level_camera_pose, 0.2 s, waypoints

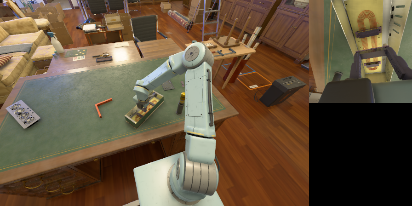R -66 669 508, 1 100 -1, -79 1 62, 51. Base. Camera 1518, 0 76 65, 100 0 0
R483667377501600499421501562051 B500500500

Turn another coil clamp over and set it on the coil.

R484680376501600499421501562042
